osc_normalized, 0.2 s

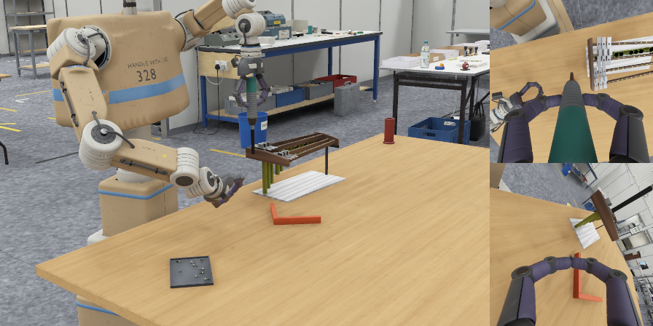R 357 -52 88, -4 92 -39, 61 33 72, 0, tips 0 -7 129, 0 6 130. L 351 96 300, -1 0 -100, 43 90 0, 24, tips 0 21 130, 0 -19 130. Base. Camera 1088 -1554 640, -40 87 -27, 91 41 -3

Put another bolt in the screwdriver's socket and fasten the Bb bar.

[-0.003, 0.131, 0.024, 0.116, 0.167, -0.134, 1.00, 0.000, 0.000, 0.000, 0.000, 0.000, 0.000, 0.000, 0.000, 0.000, 0.000, 0.000, 0.000, 0.86, 0.000, 0.000, 0.000, 0.000, 0.000, 0.000, 0.000, 0.000, 0.000]
